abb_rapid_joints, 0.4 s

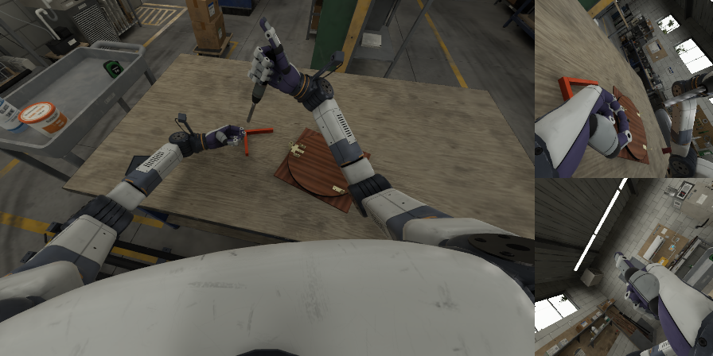R joints 36 16 -22 86 140 -60 8, 524 -29 395, -60 71 36, 79 49 35, 0, tips 68 94 79, 22 37 68, 6 32 60, -11 29 58, -27 37 69. L joints 42 27 -55 63 143 -57 -1, 562 16 122, -51 -86 7, -84 51 19, 0, tips 18 -40 106, 19 -52 108, 7 -44 66, -10 -42 59, -22 -41 54. Torso joints 673. Base. Camera 116 -9 607, 49 -6 -87, -13 -99 0
T_ROB_R: MoveAbsJ [36.2,16.4,-22.0,86.4,140.3,-60.2,8.2], vmax, fine, tool0;
T_ROB_R: g_MoveTo 0.0;
T_ROB_R: Set_thumb [68.0,93.7,79.5];
T_ROB_R: Set_index [21.5,37.2,68.1];
T_ROB_R: Set_middle [5.6,31.8,60.3];
T_ROB_R: Set_ring [-11.0,29.4,58.0];
T_ROB_R: Set_little [-27.3,37.1,68.9];
T_ROB_L: MoveAbsJ [42.1,26.9,-54.9,62.9,142.8,-57.4,-0.5], vmax, fine, tool0;
T_ROB_L: g_MoveTo 0.0;
T_ROB_L: Set_thumb [17.9,-40.1,106.1];
T_ROB_L: Set_index [19.3,-52.3,107.8];
T_ROB_L: Set_middle [6.7,-44.5,65.6];
T_ROB_L: Set_ring [-10.4,-41.5,59.0];
T_ROB_L: Set_little [-21.6,-40.6,53.5];
Set_torso [673.2];
Set_base [0.0,0.0,0.0];

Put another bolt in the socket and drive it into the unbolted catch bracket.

T_ROB_R: MoveAbsJ [36.9,12.9,-23.6,76.5,141.9,-73.1,2.1], vmax, fine, tool0;
T_ROB_R: Set_thumb [63.8,96.0,79.7];
T_ROB_R: Set_index [21.7,38.4,63.7];
T_ROB_R: Set_middle [4.7,35.7,56.4];
T_ROB_R: Set_ring [-11.9,32.1,54.6];
T_ROB_R: Set_little [-27.5,38.1,66.1];
T_ROB_L: MoveAbsJ [40.9,21.8,-49.5,55.0,141.5,-66.8,0.5], vmax, fine, tool0;
T_ROB_L: Set_thumb [17.8,-42.2,104.5];
T_ROB_L: Set_index [19.6,-50.2,106.7];
T_ROB_L: Set_middle [6.7,-44.5,65.5];
T_ROB_L: Set_ring [-10.6,-41.8,58.7];
T_ROB_L: Set_little [-20.9,-40.3,53.8];
Set_base [0.1,0.2,0.0];
